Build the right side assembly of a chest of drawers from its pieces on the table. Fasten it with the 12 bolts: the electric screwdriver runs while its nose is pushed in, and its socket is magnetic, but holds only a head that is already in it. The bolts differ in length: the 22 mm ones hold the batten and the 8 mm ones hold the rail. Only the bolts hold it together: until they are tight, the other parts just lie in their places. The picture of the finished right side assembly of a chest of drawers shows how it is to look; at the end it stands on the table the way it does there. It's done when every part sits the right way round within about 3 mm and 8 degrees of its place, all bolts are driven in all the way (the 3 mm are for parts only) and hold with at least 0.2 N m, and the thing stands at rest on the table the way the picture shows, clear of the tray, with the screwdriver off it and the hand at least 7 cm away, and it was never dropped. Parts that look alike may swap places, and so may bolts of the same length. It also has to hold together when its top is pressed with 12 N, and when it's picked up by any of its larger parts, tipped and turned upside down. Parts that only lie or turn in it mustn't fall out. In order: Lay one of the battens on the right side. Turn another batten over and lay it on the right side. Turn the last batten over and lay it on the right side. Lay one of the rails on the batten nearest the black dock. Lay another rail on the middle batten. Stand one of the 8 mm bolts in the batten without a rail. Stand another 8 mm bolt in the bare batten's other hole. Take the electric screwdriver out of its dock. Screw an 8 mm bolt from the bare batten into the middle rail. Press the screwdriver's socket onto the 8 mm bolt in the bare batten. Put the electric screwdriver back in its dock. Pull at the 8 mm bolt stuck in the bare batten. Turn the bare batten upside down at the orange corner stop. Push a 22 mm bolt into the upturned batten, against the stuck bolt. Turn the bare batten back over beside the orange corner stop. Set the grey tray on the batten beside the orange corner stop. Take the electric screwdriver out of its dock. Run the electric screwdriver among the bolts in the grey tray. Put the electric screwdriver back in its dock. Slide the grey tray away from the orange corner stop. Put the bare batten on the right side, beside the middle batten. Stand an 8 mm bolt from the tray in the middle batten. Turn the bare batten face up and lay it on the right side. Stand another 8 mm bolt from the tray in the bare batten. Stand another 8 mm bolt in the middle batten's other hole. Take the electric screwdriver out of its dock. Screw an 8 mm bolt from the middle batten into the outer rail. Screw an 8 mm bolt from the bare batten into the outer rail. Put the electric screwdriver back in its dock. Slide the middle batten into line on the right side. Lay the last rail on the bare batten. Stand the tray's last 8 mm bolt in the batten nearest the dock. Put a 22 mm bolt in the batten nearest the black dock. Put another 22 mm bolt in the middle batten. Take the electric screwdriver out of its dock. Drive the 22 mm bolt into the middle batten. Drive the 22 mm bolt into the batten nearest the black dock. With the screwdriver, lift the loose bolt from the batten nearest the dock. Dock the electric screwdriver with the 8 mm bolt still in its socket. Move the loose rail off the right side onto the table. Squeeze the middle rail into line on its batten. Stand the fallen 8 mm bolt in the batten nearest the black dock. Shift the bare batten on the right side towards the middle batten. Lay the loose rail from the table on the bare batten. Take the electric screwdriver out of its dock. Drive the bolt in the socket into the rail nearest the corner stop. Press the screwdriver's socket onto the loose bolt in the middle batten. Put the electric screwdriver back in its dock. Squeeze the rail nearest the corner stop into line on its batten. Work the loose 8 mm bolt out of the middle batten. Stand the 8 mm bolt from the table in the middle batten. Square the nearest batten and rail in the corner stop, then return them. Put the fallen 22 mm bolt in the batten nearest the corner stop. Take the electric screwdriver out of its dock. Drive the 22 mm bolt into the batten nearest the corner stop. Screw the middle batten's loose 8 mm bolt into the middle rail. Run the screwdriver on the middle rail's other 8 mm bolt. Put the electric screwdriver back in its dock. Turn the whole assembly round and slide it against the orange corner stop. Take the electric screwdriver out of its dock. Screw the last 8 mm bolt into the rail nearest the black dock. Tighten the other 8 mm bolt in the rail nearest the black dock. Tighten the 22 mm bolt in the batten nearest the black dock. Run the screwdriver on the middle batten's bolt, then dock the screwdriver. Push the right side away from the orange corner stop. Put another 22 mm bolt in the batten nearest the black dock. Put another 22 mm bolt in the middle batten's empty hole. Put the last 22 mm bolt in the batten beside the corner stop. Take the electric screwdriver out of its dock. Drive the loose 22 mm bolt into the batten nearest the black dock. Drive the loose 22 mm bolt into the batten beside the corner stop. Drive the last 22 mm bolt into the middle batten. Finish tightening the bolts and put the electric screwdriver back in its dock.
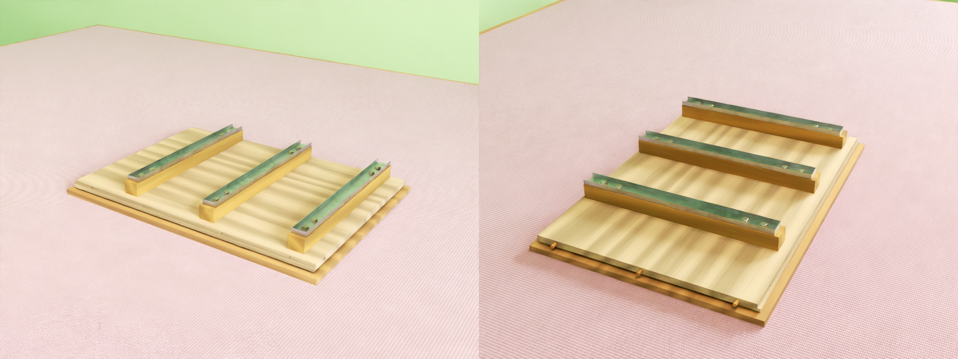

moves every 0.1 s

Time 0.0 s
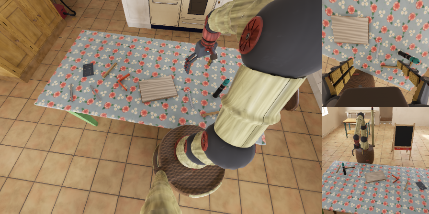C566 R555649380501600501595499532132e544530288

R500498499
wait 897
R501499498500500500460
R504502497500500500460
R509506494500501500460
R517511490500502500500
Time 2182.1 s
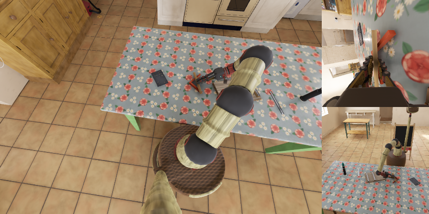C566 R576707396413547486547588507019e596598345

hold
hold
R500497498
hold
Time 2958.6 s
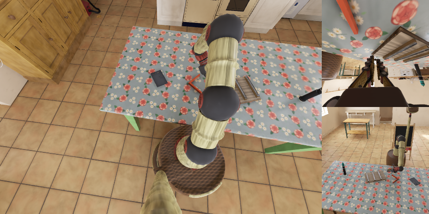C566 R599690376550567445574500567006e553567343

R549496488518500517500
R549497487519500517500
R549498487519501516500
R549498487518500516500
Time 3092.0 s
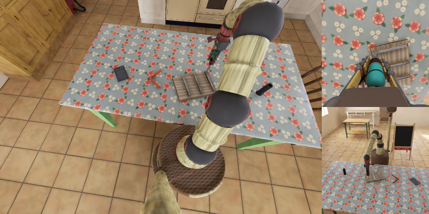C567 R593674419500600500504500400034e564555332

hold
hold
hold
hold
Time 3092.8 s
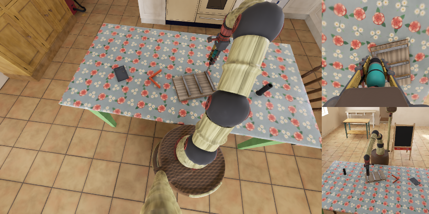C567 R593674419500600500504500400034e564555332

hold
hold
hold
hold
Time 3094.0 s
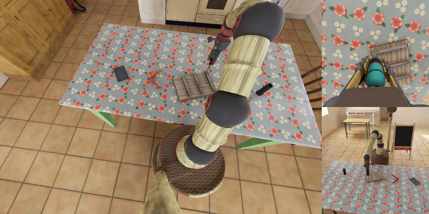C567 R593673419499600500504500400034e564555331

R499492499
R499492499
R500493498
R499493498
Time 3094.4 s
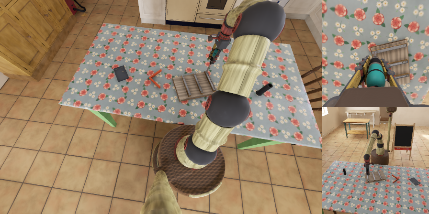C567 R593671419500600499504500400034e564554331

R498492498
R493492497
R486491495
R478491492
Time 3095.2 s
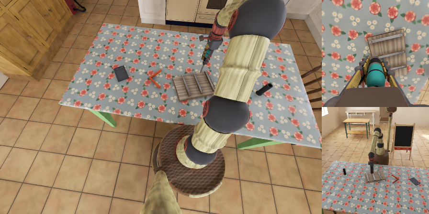C566 R577668414500600500504500400034e556548324

R461498486
R461498486
R462497486
R463498486
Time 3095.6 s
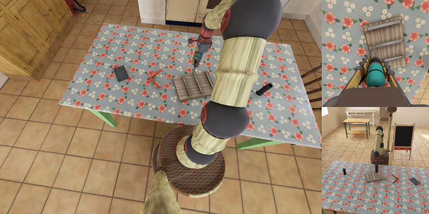C566 R560668408500600500504500400034e549544320

R465498487
R471499489
R479500491
R488501494
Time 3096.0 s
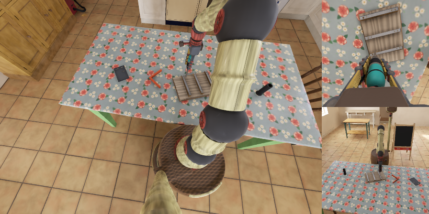C566 R548669404500600500504500400034e544542317

R494502497
R498501499
hold
hold
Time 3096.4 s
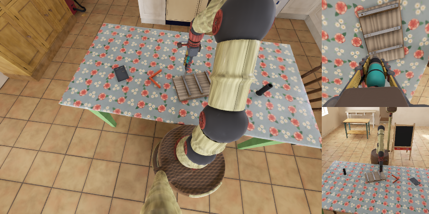C566 R546670404499600500504500400034e543543317

R501497499
hold
R500498499
hold
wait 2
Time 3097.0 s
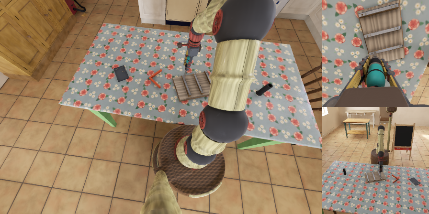C566 R547670404499600500504500400034e544543317

hold
hold
hold
hold
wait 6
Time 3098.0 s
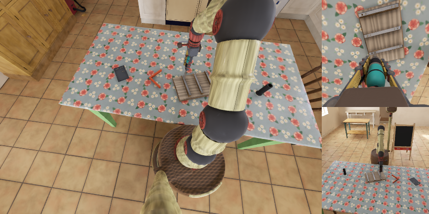C566 R547670404499600500504500400034e544543317

hold
hold
hold
hold
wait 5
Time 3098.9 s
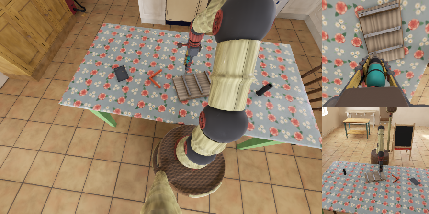C566 R547670404499600500504500400034e544543317

hold
hold
hold
hold
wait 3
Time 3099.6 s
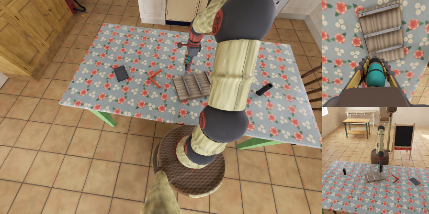C566 R547670404499600500504500400034e544543317

hold
hold
hold
hold
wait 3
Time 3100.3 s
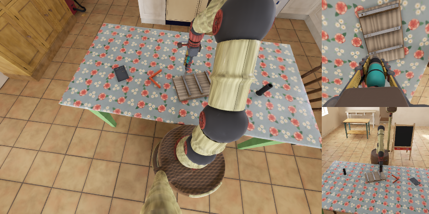C566 R547670404499600500504500400034e544543317

hold
hold
hold
hold
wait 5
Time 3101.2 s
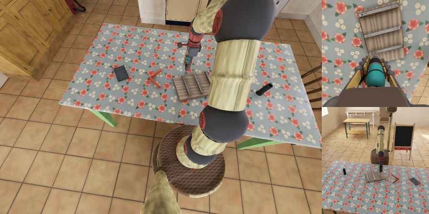C566 R547670404499600500504500400034e544543317

hold
hold
hold
hold
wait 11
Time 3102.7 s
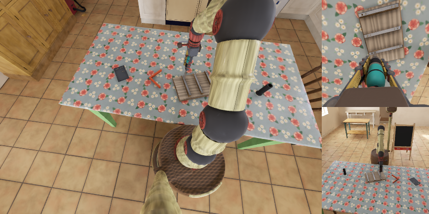C566 R547670404499600500504500400034e544543317

hold
hold
hold
hold
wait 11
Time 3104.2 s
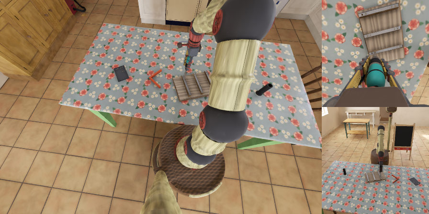C566 R547670404499600500504500400034e544543317

hold
hold
hold
hold
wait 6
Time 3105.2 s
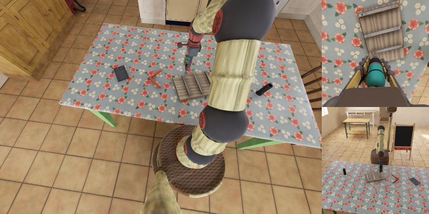C566 R547670404499600500504500400034e544543317

hold
hold
hold
hold
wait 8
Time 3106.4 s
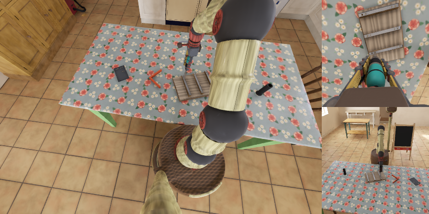C566 R547670404499600500504500400034e544543317

hold
hold
hold
hold
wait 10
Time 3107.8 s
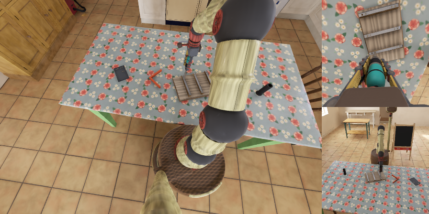C566 R547670404499600500504500400034e544543317

hold
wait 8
R499497499
hold
R498497500
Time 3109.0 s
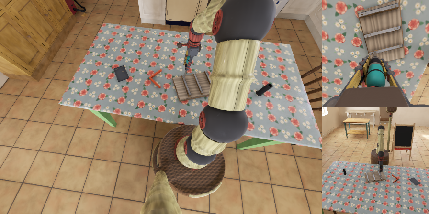C566 R546670404499600500504500400034e544543317

hold
R499498499
R499498499
hold
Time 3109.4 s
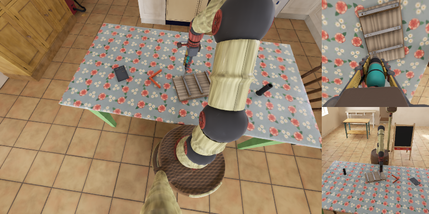C566 R546671404499600500504500400034e543543317

hold
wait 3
R500498499
R500499499
R500500499
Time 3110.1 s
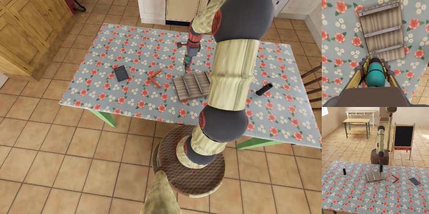C566 R546671404499600500504500400034e543543318

R500500498
R500500498
R500500499
R499500499
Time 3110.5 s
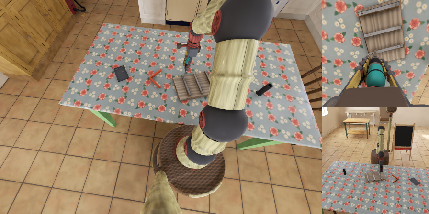C566 R546672404499600500504500400034e543544318

R499500499
R500500498
R500500499
R500497499
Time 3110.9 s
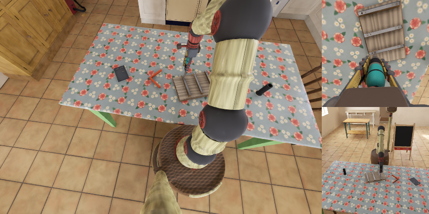C566 R546673404499600500504500400034e543544318

hold
hold
hold
hold
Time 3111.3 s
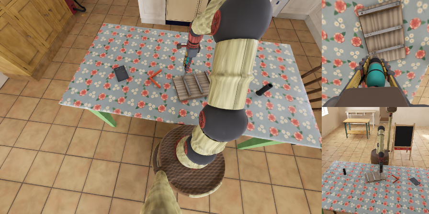C566 R546673404499600500504500400034e543544318

hold
hold
hold
hold
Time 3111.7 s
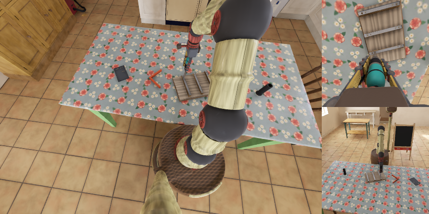C566 R546673404499600500504500400034e543544318

hold
hold
hold
hold
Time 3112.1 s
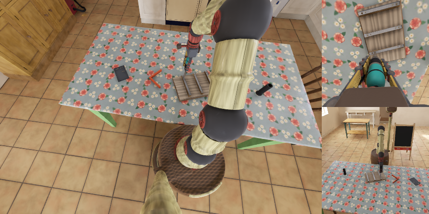C566 R546673404499600500504500400034e543544318

hold
hold
hold
hold
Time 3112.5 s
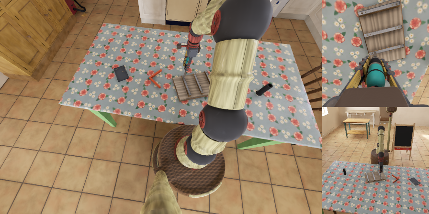C566 R546673404499600500504500400034e543544318

hold
hold
hold
hold
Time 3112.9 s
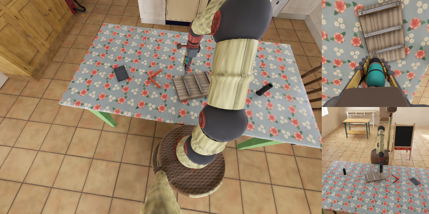C566 R546673404499600500504500400034e543544318

hold
hold
hold
hold
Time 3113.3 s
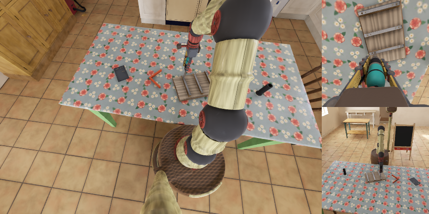C566 R546673404499600500504500400034e543544318

R500498498
R499500498
R499502498
R499504498
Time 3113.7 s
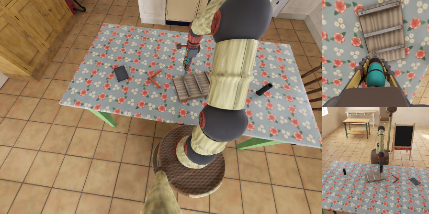C566 R546673404499600500504500400034e543544318

hold
hold
hold
hold
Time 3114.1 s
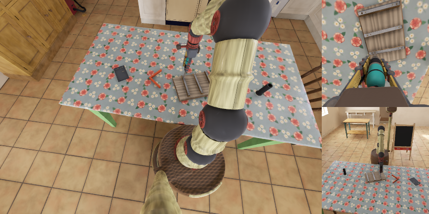C566 R546673404500600500504500400034e543544319

R500503498
hold
hold
hold
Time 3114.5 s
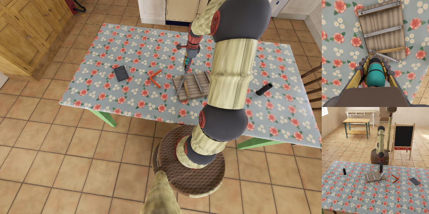C566 R546674404500600500504500400034e543544319

hold
hold
hold
hold
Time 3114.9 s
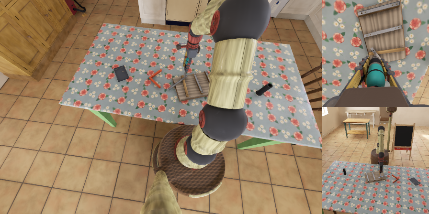C566 R546674404500600499504499400034e543544320

R499503498
hold
hold
hold
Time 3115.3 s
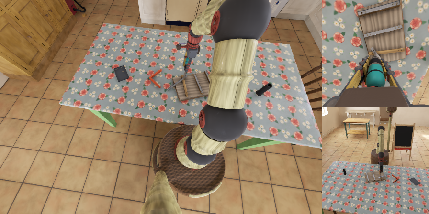C566 R546674405499600500504500400034e543544320

hold
R500503497
hold
R500503497
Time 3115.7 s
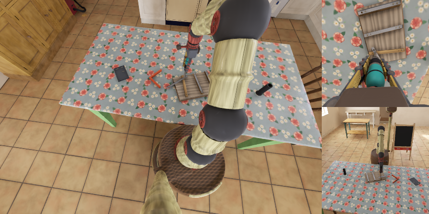C566 R546674404499600500504500400034e543544319

hold
hold
hold
hold
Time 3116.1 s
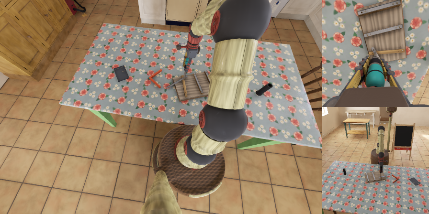C566 R546674404499600500504500400034e543544319

hold
hold
hold
hold
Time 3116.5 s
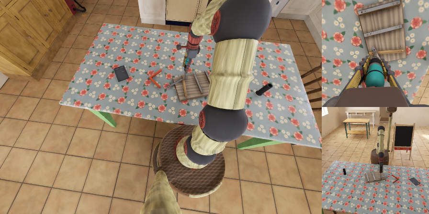C566 R546674404499600500504500400034e543544319

hold
hold
hold
hold
